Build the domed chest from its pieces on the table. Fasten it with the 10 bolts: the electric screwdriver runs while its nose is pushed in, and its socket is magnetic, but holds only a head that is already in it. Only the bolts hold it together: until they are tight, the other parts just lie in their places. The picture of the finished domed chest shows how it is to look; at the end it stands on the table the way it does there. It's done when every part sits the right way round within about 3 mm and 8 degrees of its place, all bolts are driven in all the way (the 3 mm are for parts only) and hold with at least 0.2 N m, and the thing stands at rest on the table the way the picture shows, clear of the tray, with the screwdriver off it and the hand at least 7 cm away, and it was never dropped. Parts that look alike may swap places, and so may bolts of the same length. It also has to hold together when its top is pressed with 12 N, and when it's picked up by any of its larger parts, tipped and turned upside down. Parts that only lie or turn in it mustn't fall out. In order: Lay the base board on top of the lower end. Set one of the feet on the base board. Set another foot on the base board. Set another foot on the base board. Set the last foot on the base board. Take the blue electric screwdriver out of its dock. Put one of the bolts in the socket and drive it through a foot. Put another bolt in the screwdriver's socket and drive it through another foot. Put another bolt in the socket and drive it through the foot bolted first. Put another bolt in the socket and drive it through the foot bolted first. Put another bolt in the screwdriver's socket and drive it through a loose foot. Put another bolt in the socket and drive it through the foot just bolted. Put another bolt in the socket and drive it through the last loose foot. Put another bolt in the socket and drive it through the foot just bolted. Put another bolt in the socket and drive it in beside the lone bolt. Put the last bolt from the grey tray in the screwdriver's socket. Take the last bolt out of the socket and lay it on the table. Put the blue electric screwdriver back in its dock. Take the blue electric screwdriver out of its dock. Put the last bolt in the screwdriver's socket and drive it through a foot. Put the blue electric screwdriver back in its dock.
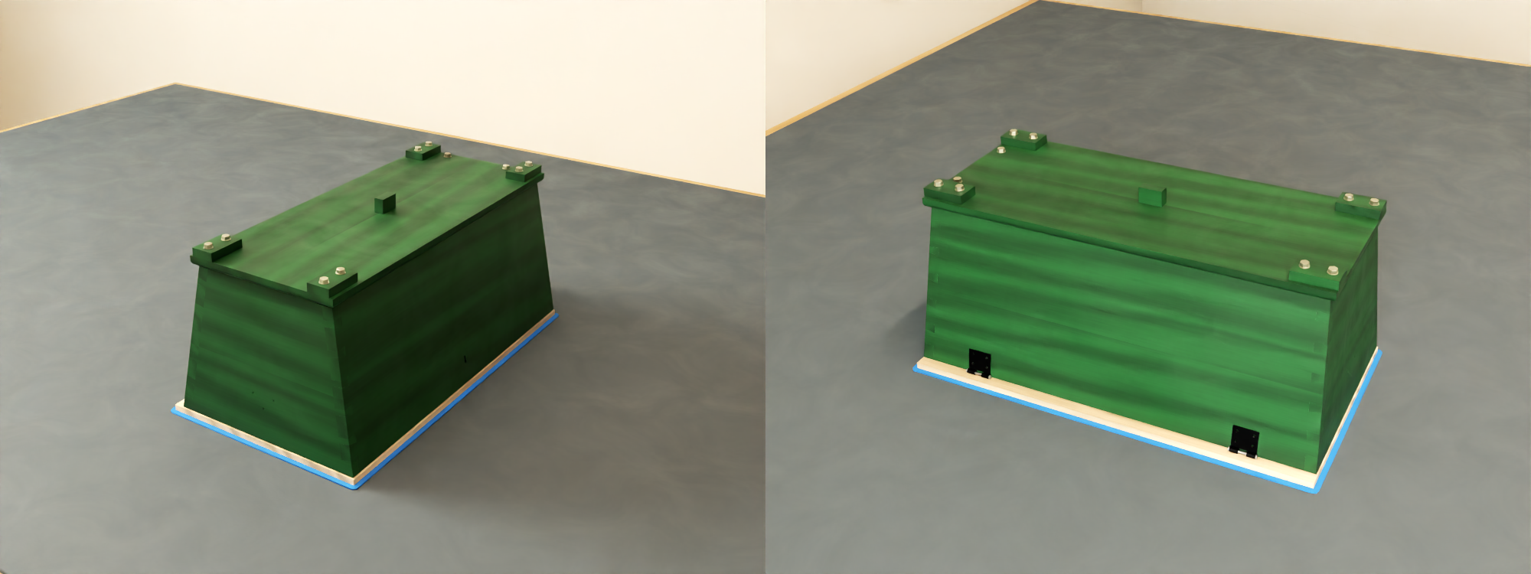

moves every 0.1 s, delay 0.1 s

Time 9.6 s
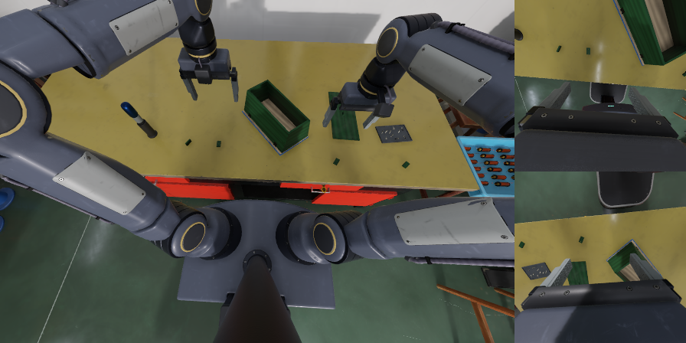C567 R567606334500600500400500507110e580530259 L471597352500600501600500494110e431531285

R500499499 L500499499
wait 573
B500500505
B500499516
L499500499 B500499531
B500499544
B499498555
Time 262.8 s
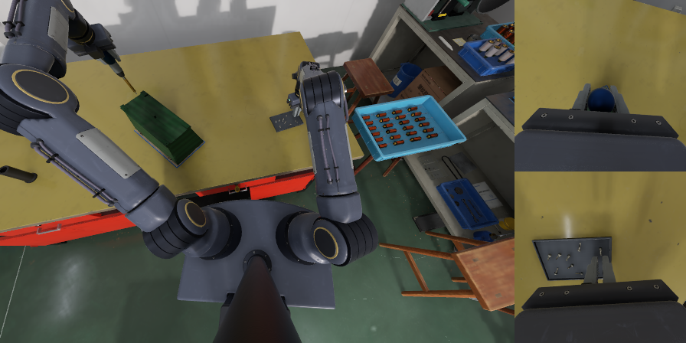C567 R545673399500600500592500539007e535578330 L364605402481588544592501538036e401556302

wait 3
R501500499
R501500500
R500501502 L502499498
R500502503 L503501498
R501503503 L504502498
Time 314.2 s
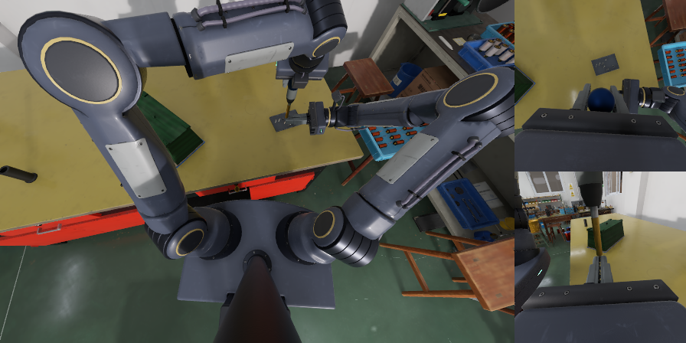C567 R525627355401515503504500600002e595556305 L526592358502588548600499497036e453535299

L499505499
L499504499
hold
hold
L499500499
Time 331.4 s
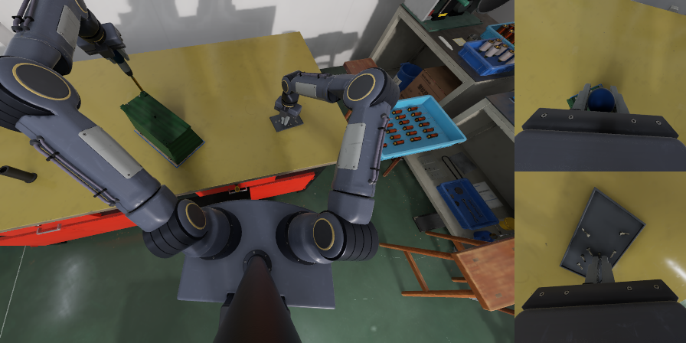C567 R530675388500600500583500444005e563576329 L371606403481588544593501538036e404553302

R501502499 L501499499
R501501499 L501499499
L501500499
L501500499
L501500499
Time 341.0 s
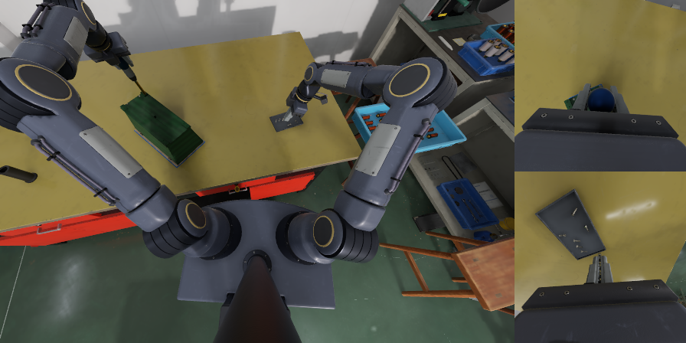C567 R532657382466594500496499400002e579563321 L374612405481587544592501539036e407554304

R499486488484537515500
R499486488482536515500
R499485487479535515500 L501506499
R499485487477533514500e508494490
R499486486476532514500
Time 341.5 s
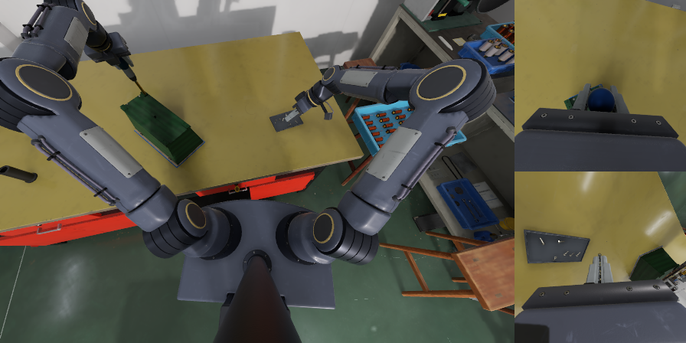C567 R532650375442582501440458432002e587559313 L374612405480587544592501539036e407554305

R498485487474531515500
R498485487473529515500 L500507499
R499485487471528515500
R499485487470526515500
R499485487469524515500
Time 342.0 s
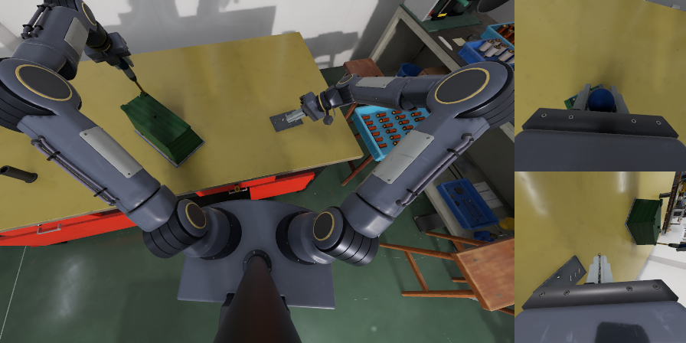C567 R531642368423564502436423503002e592556308 L374612405481587544592501539036e407554305

R499484486466523515500
R499485486465521515500
R500485487465519515500
R500485488464517516500
R499485488463516516500
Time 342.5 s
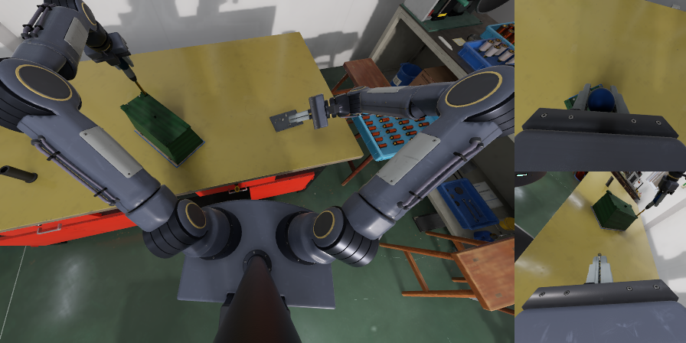C567 R531634361409541502473436572002e595556304 L374612405481587544592501539036e407554305

R497485487463513515500
R495486487464511514500
R492489490469508513500
R490492493477505510500
R490495496486503505500
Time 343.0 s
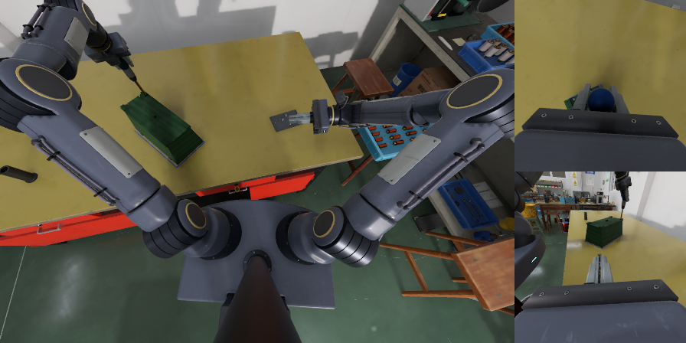C567 R528627356402518503501491600002e596556304 L374612405481587545592501539036e407554305

R491498498494501502500
hold
hold
hold
hold
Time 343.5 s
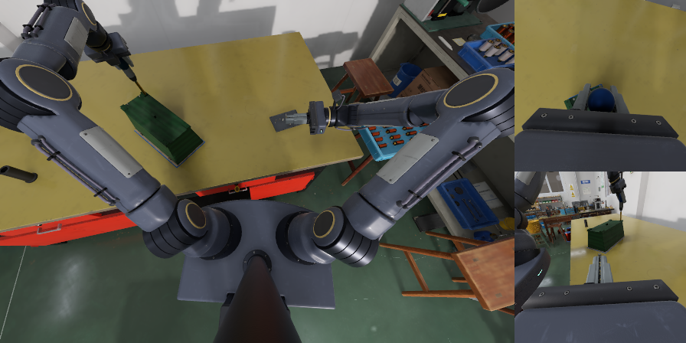C567 R525626355401515503503500600002e596557305 L374612405481587544592501539036e407554305

hold
hold
hold
hold
hold
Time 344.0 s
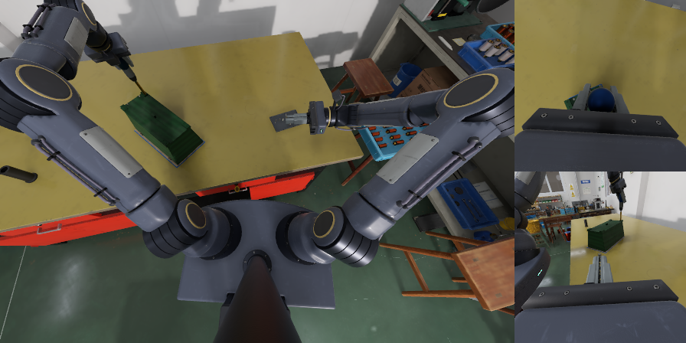C567 R525626355401515503503500600002e596557305 L374612405481587544592501539036e407554305

hold
hold
hold
hold
L501501499
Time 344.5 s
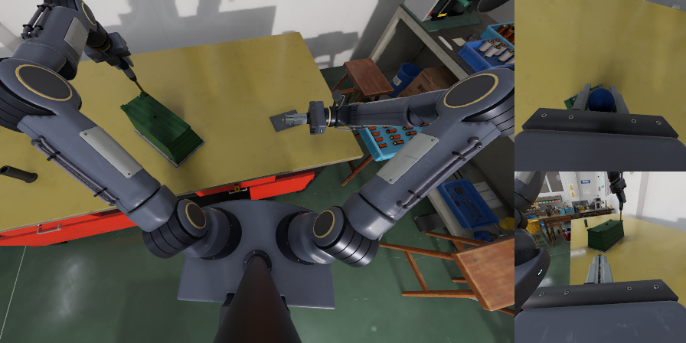C567 R525626355401515503503500600002e596557305 L374612405481587544592501539036e407554305

L501493499
L506481498
L514468495500501499500
L528463491500502499500
L539473487500503500500
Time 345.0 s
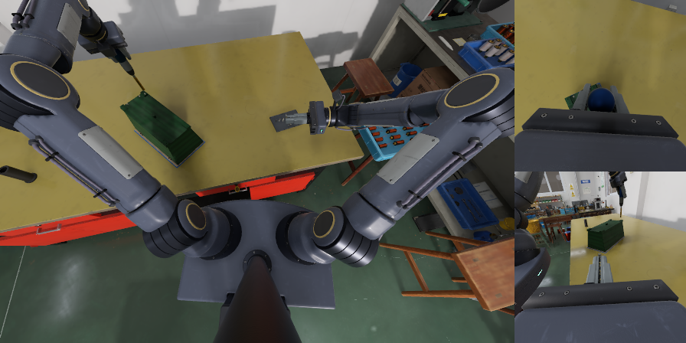C567 R522625352401515504504500600002e592556301 L375602402482588544593500537036e405551302

L547483484500504500500
L550488482500504500500
L552491482500504500500
L552493481500504500500
L551494481500505499500
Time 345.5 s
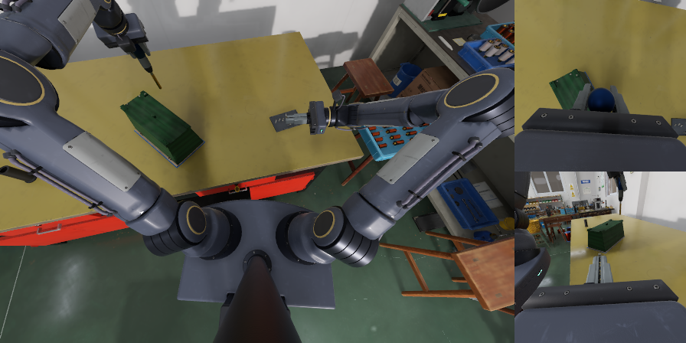C567 R526626355401515503503500600002e596557304 L405596396484588545595501531036e417541293

L549493481499505499500
L550493481499504500500
L550494482500504500500
L550494483500505499500
L548494483500504500500
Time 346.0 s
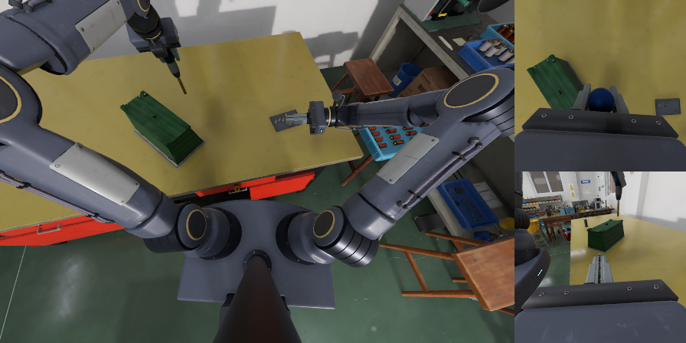C567 R526626355401515503503500600002e596557304 L432593387489588546597500523036e422535284

L550494482500504500500
L549493483500504500500
L549493483500504499500
L549494483500505500500
L549494483500505500500
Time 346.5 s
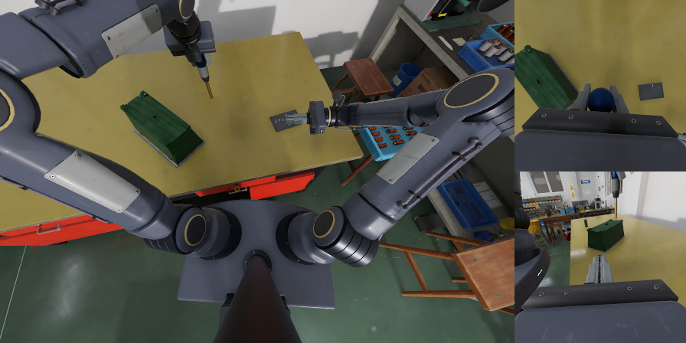C567 R525626355401515503503500600002e596557304 L459590378493588547599500516036e426533282

L549494482500504500500
L549493482500504500500
L550492482500504499500
L552493483500505499500
L551494484500505500500
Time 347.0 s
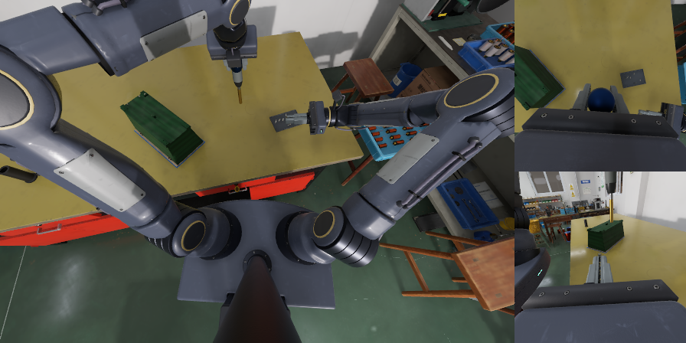C567 R525626355401515503503500600002e596557305 L487587370497588548600500508036e433532286

L552495483500504500500
L552495483501504500500
L548495483501504500500e525504515
L544495484500504499500
L536498486500504499500
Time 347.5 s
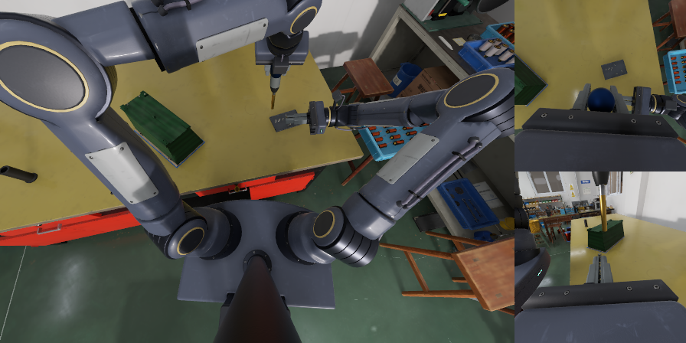C567 R525626355401515503503500600002e596557305 L515585362500588548600500500036e446533294

L527502489
L516504492501501500500
L506504496
L500502498
L499500499
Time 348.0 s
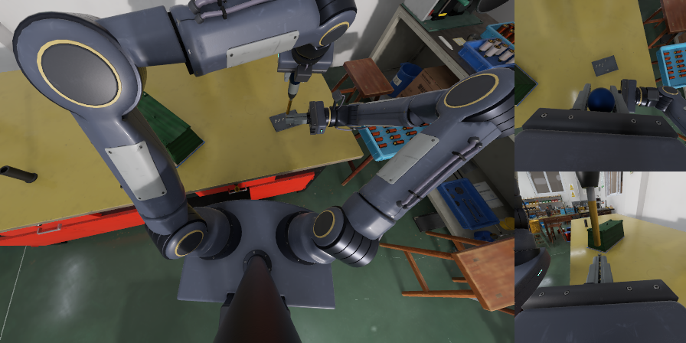C567 R525626355401515503503500600002e596557304 L526587358502587549600500497036e453534297

hold
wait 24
L499500498
L498501498
L498503499
L499504500
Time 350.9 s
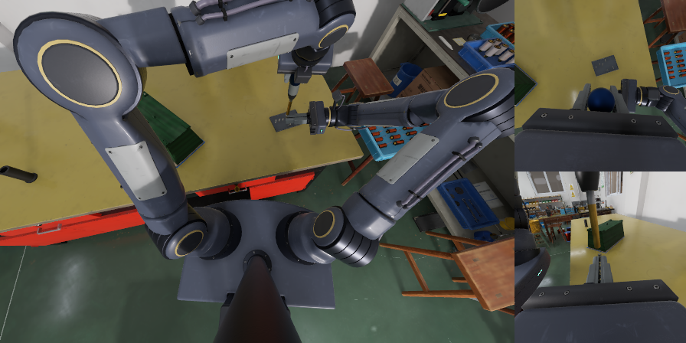C567 R525626355401515503503500600002e596557304 L526587358502587549600500497036e453534297

L499505500
R499499499 L499504500
L499502499
L499501499
L498500499
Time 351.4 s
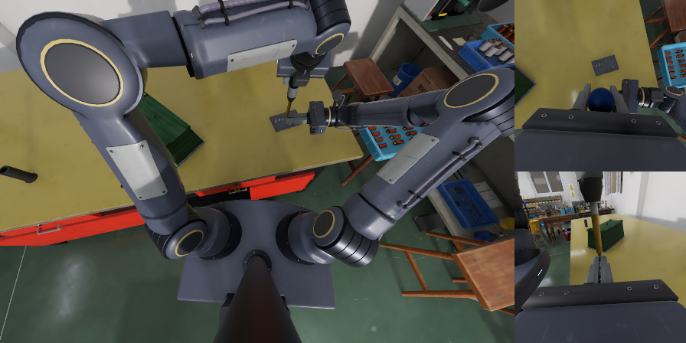C567 R525626355401515503503500600002e596557304 L526590358502587549600500497036e454535297

L498499498
hold
L499499498
hold
L500499499
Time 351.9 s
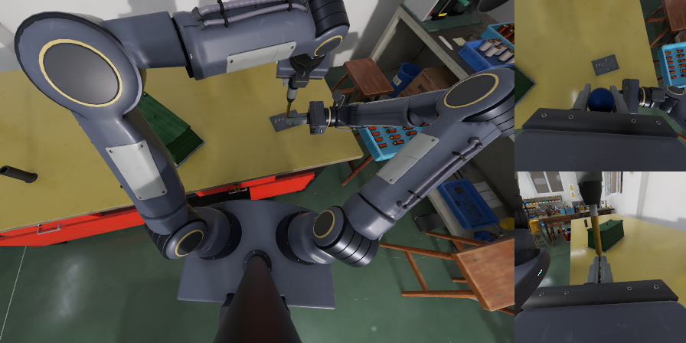C567 R525626355401515503503500600002e596557304 L526591358502587549600500497036e453535297

L500499499
L499499499
L498499499
hold
L498500499
L499501499
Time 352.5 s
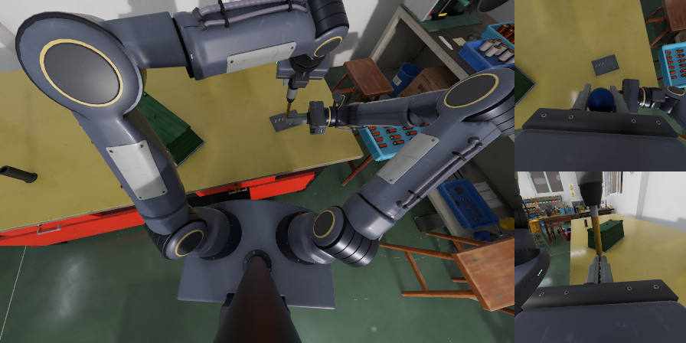C567 R525626355401515503503500600002e596557304 L526591358502587549600500497036e453535297

L499503499
L499504499
L499505499
L499505499
hold
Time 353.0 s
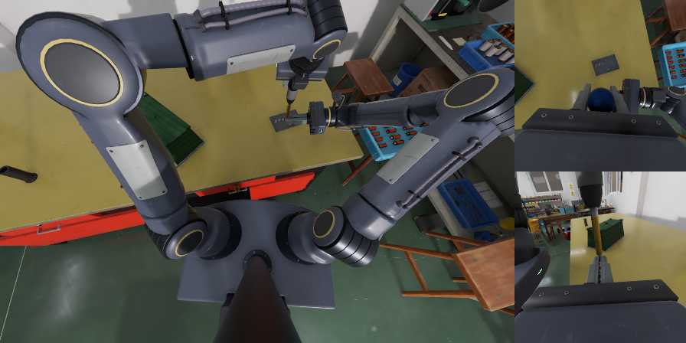C567 R525627355401516503503500600001e596557305 L526592358502587549600500497036e453535297

hold
L499502499
L499500499
L499498499
L499497499
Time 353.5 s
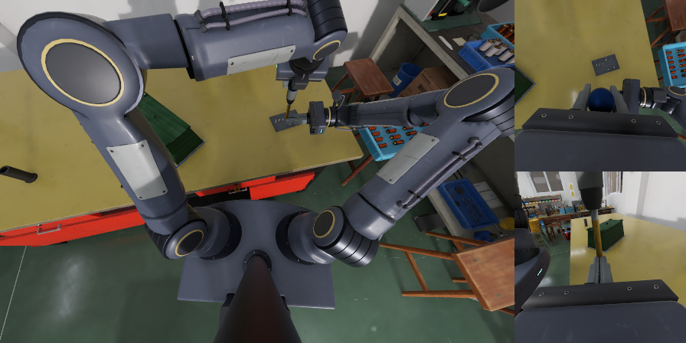C567 R525626355401515503503500600001e596557304 L526592358502587549600500497036e453535297

hold
hold
hold
hold
hold
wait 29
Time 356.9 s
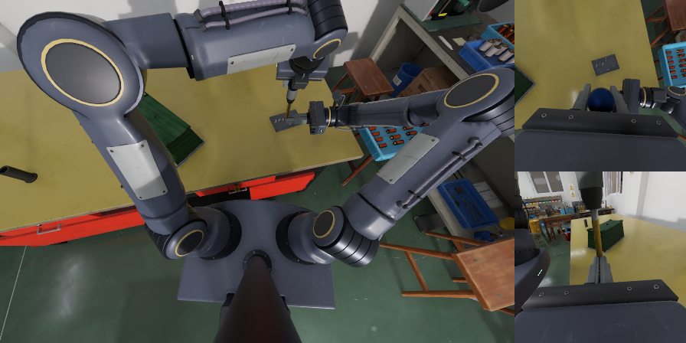C567 R525626355401515503503500600001e596557304 L526592358502587548600500497036e453535297

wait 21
R499499499500500500514
R499499499500500500509
hold
hold
hold
hold
hold
R504499499501500499500 L498498499
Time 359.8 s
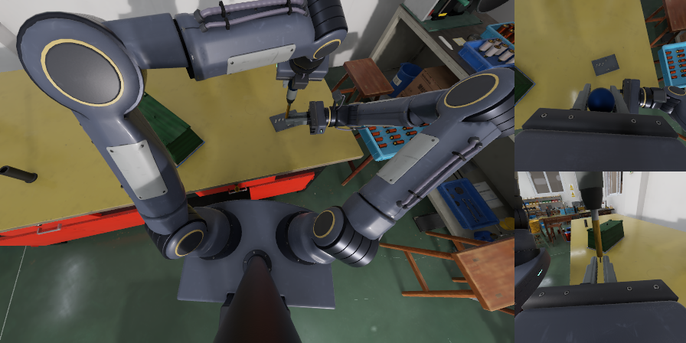C567 R525626355401515503503500600010e596557304 L526592358502587549600500497036e453535297

R511499499502500499497 L497497499
R518499501509499497505 L490496502
R523500504517496494500 L481495505500499500500
R518504507526493490500 L467495509500497500500
R511510509534491487500 L455496513500496500500
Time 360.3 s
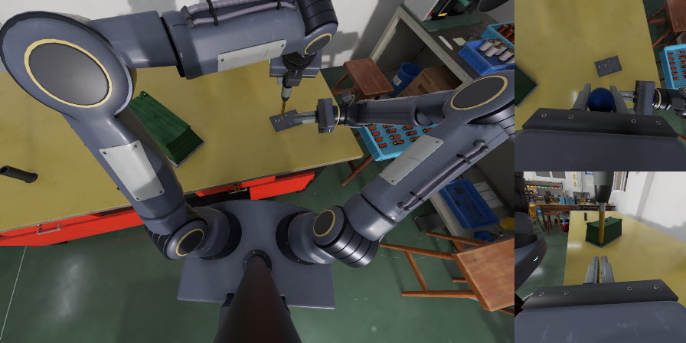C567 R534626356402521503499481598004e597556302 L520591360501587549600500498036e451534296

R504512510537488486500 L450499515499496500500
R501513512539486485500 L448502516499496500500
R497513512537484485500 L450502515500496500500
R497512511537482485500 L449501514500496500500
R496512511537480485500 L448501515500496500500
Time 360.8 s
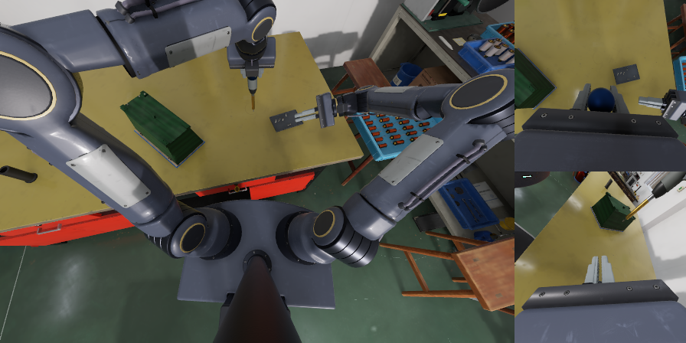C567 R536634363410544501465427559005e596556303 L493592369498588548600500505036e437533290

R496513511535479486500 L451502516500496500500
R497513512534477486500 L451502516500496500500
R497512512533475485500 L450502516500496500500
R497513511531474485500 L450502515500495500500
R497513512530472486500 L450502515500495501500e488503500
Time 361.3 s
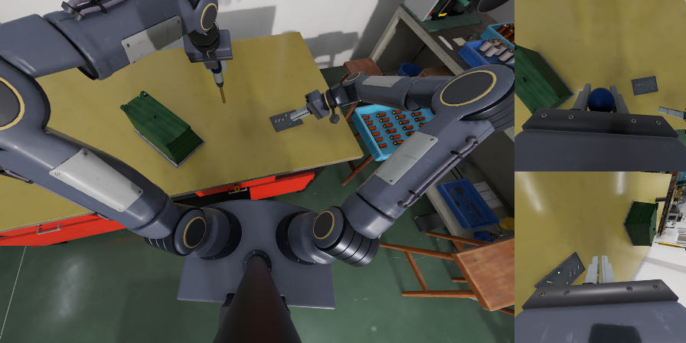C567 R534641370425566501435426484005e594557306 L465594378494588547599499513036e429533284

R498513512528471486500 L451500515500496501500
R497513512527469486500 L450499515500496500500
R497512511526467486500 L449500516500496500500
R497512511524467486500 L450501516501496500500
R498512512522465486500 L449501517501495500500
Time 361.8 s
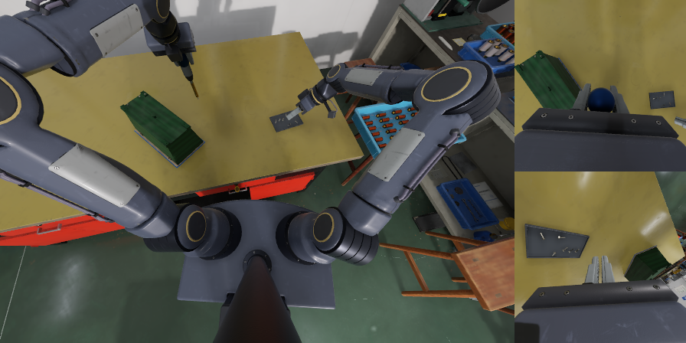C567 R533648377443582501452467419005e589559312 L438595386490588546598500521036e423535284

R499512512520464486500 L449500517500496500500
R499511513519463486500 L448500517500496501500
R498512513517462486500 L448499516500496501500
R499512512514461487500 L449500515501496500500
R499512511512461487500 L450502515501496500500
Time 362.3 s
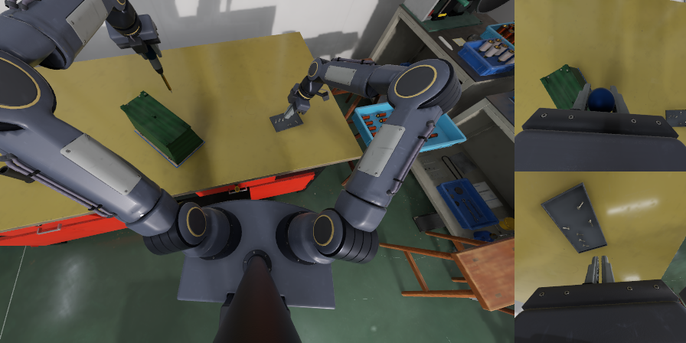C567 R532655384466594500516506401005e582563320 L410596396486588545596500528036e419539290

R499513511511460486500 L450502515501495501500
R499514511509460487500 L452500515500496501500
R499516511507460487500 L452502514500496500500
R499518511505462488500 L453506514501496500500
R499521509503468490500 L459510512501496501500
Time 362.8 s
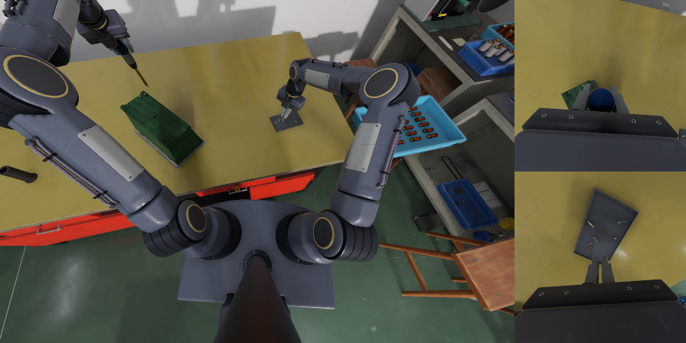C567 R528663388491600500581508442005e568570325 L379597403483588544594500535036e409547300

R500523507501477493500 L470512509501497501500
R501519503501487496500 L484511504
R501513500501495498500 L494508501
R501505499 L501503499
hold
